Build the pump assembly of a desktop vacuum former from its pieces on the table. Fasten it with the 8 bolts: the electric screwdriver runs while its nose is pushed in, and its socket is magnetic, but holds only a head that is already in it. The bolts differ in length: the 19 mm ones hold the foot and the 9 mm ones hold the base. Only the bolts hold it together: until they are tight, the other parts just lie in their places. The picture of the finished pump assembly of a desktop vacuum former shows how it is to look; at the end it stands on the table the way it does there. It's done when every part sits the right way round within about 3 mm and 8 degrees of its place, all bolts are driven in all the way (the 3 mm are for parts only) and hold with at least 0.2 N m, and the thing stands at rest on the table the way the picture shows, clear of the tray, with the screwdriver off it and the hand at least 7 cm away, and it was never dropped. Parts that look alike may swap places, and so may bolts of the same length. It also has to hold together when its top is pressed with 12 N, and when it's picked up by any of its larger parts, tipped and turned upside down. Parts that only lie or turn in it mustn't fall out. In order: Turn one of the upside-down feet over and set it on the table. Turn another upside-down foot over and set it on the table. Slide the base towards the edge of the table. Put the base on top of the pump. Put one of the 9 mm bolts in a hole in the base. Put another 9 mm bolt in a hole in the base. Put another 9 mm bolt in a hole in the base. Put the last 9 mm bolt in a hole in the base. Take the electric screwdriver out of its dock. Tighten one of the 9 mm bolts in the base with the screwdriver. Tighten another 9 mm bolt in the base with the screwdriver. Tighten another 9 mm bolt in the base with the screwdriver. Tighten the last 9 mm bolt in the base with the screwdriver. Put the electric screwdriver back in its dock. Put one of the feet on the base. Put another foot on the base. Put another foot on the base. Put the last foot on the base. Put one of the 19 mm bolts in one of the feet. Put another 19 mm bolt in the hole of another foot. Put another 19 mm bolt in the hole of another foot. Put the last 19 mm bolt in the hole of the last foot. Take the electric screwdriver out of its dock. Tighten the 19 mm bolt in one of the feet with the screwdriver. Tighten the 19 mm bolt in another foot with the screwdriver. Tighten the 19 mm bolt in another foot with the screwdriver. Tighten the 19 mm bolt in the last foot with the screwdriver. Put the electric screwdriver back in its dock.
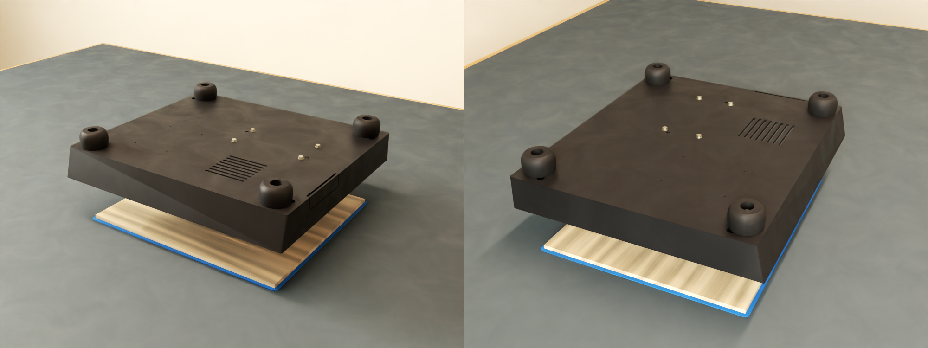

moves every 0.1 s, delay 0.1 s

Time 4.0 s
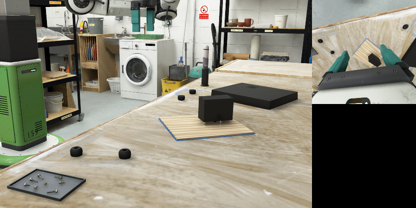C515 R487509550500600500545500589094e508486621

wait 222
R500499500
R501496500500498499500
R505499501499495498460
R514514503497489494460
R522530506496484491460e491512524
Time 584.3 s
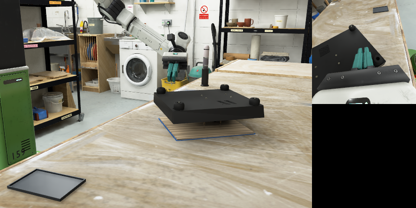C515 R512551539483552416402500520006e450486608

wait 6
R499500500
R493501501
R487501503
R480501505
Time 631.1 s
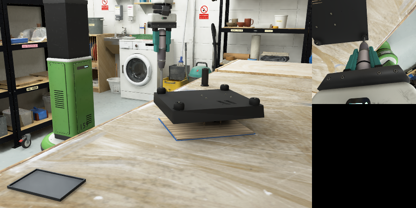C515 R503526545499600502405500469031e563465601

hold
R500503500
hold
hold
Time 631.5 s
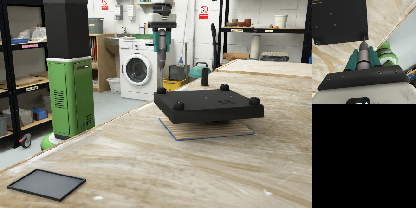C515 R503527544499600502405500469031e563465601

R499503500
R499504500
hold
hold
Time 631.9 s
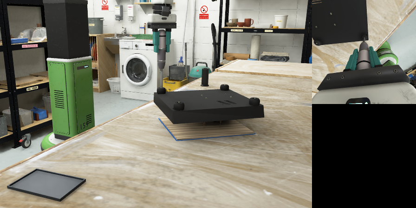C515 R503527544499600502405500469031e563465601

hold
R500503500
hold
hold
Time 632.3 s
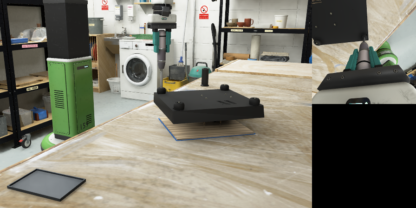C515 R503527544499600502405500468031e563465601

hold
hold
hold
hold
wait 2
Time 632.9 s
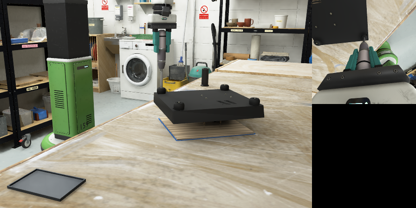C515 R503527544499600502405500469031e563465601

hold
hold
hold
hold
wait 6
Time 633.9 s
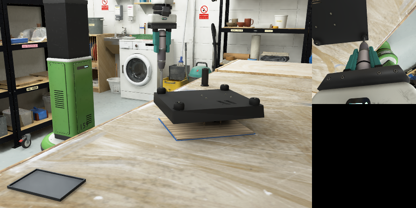C515 R503527544499600502405500469031e563465601

hold
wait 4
R500497500
R500489498500499500500
R501483487501492500500e499490488
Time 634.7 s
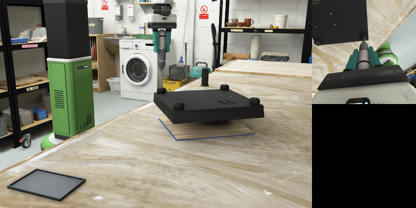C515 R503526544499600502405500469031e563464600

R504478472503484501500
R508481454503477502500
R510486443504472503500
R511491441503471502500
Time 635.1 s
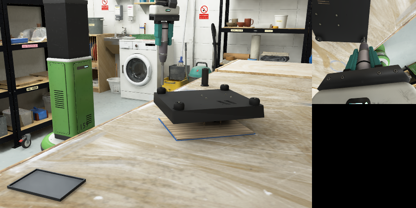C515 R505519534497600505413500450031e561461593

R512494444501471501500e485495468
R511496447499471499500
R508497448498471497500
R504500451497472496500
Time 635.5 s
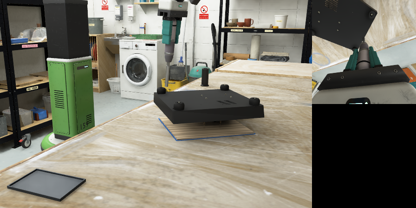C515 R510517507492600505446500416031e553460575

R502502456497474495500
R501505468498480495500e484495478
R501507482498488496500
R501505493499494498500
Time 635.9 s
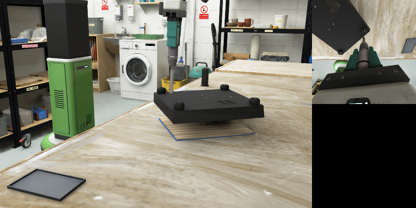C515 R511518492497600501474500403031e547459567

hold
hold
hold
hold
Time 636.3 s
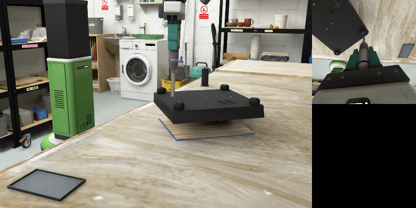C515 R512519490498600500479500402031e546459566

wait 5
R501499500
R505501499
R510504499
R512507499
R510508499
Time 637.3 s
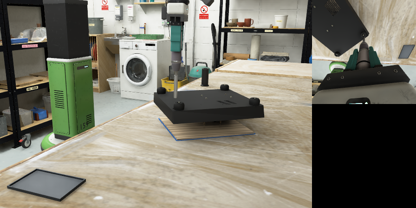C515 R515521490498600500479500402031e546460567

R506506499
R502504500
R500502500
R499501500
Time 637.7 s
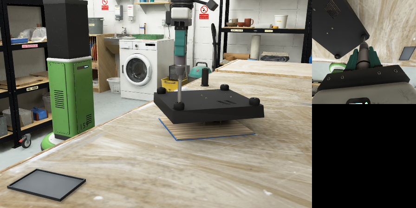C515 R517524489498600500479500402031e546461567

hold
R500500501
hold
R500499500
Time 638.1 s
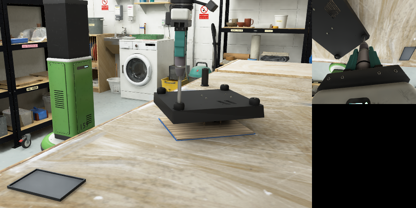C515 R517524490498600500479500402031e546461567

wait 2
R499500500
R499501500
R499501500
R499501500
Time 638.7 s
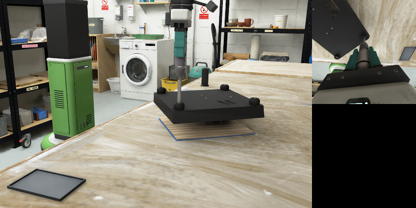C515 R516525489498600500479500402031e546462567

R499502500
hold
R499503500
hold
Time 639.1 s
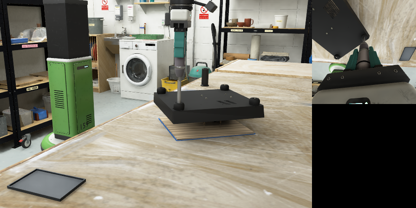C515 R516525489499600500479500402031e545462567

R500503499
R501503500
hold
R501503501
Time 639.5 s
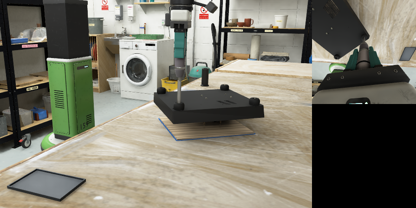C515 R516525489498600501479500402031e545462567

R500503501
R499503501
R498503500
hold
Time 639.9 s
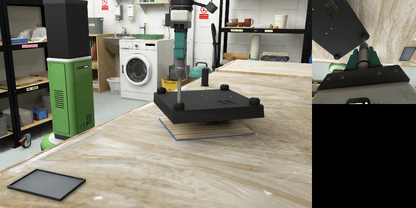C515 R516525489498600500479500402031e546462567

R499503499
hold
R500502499
hold
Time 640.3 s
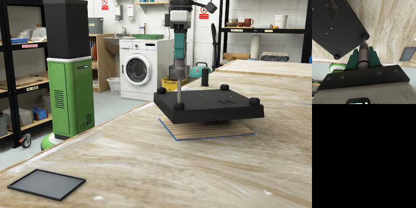C515 R516525489499600501479501402031e545462566

R500503500
R500503501
R500503501
R500503501
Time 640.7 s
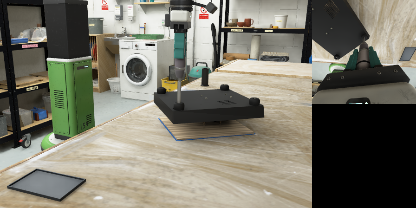C515 R516525489498600500479500402031e545462567

hold
hold
R499503500
hold
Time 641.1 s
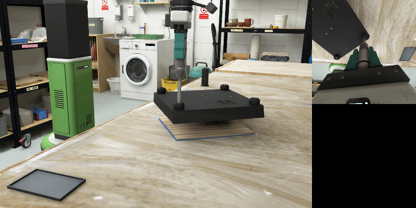C515 R516526489498600500479500402031e545462567

hold
hold
hold
hold
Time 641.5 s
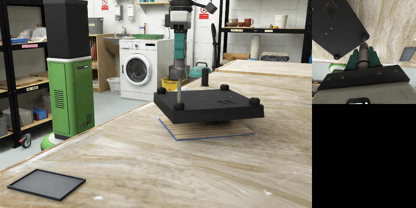C515 R516526489499600500479500402031e545462567

R500503501
hold
R500503501
hold
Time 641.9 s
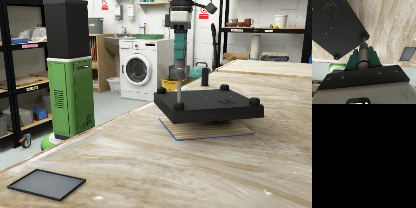C515 R516526489498600500479500402031e545462567

R500503500
hold
hold
hold
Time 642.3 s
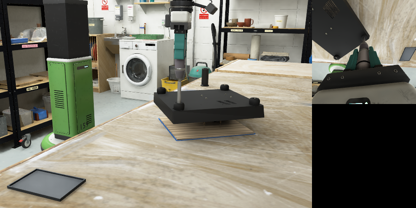C515 R516526489498600500479500402031e545462567

hold
hold
hold
R500503501
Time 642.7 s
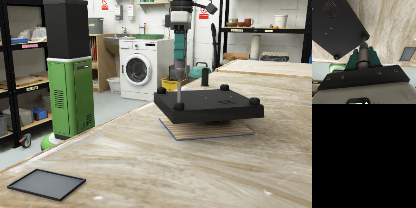C515 R516526489498600500479500402031e545462567

hold
hold
hold
hold
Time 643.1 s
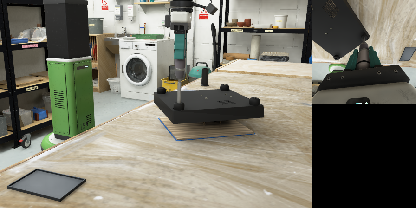C515 R516526489498600500479500402031e545463567

hold
R500503500
hold
R499503500
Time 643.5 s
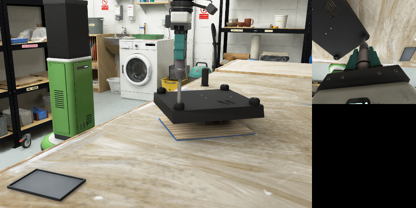C515 R516526489498600500479500402031e545463567

R499503500
hold
R500503500
hold
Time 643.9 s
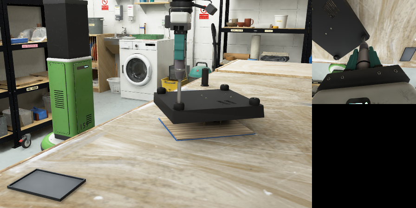C515 R516526489499600500479500402031e545463567

R500504500
hold
hold
hold
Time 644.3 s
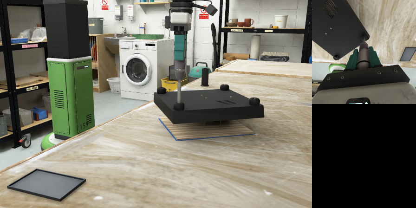C515 R516527489498600501479500402031e545463567

hold
hold
hold
hold
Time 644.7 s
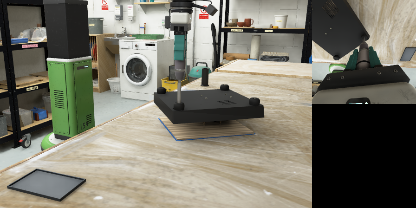C515 R516527489498600501480500402031e545463566

hold
hold
hold
hold
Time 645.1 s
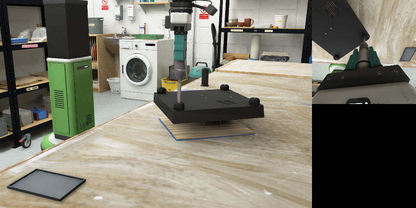C515 R516527489498600501479500402031e545463567

hold
hold
hold
hold
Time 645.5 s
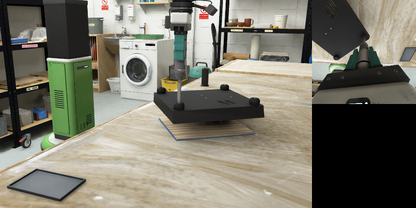C515 R516527489498600501479500402031e545463567

hold
hold
hold
hold
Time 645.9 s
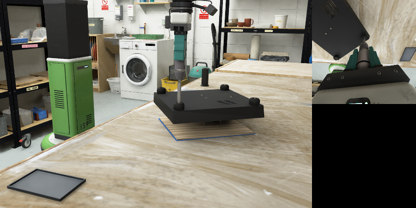C515 R516527489498600501479500402031e545463567

hold
hold
hold
hold
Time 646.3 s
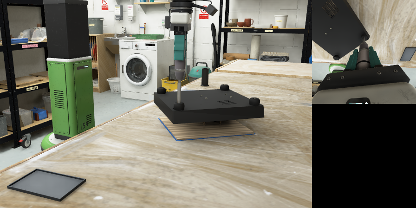C515 R516527489498600501479500402031e545463567

hold
hold
hold
R500497500
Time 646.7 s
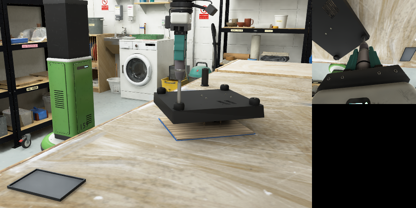C515 R516527489498600501479500402031e545463567

R501491501e502493501
R509486502
R520480504
R537485507500500498500
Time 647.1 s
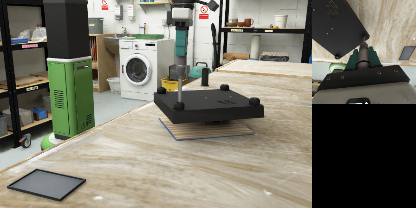C515 R520522490498600500479500402031e547460568

R546491510
R551495513500500499500
R550495514e516493521
R549495514
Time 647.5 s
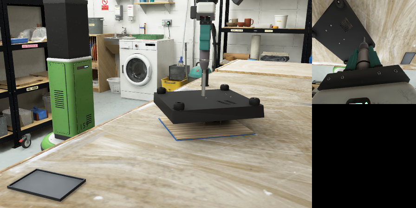C515 R540519495500600500479500402031e554458577

R549495513
R550495514
R550494514
R547496515500500500500
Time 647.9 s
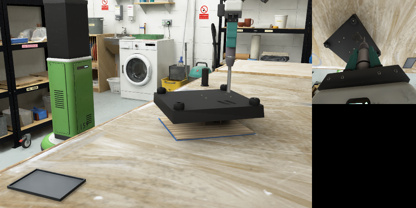C515 R559518500499600500479500402031e557456582

R541498514500500501500
R528502510e503497506
R515506505
R505505502
